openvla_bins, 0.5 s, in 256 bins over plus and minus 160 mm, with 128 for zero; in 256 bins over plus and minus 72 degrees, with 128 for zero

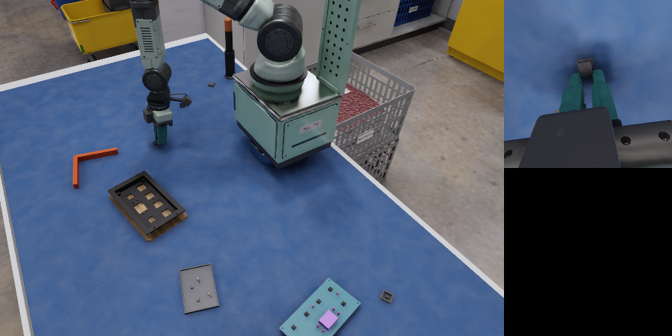R -296 -96 1288, -10 76 64, -51 -59 62, 14. Camera 1602, 0 -72 -69

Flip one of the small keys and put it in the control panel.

112 123 105 156 138 88 26
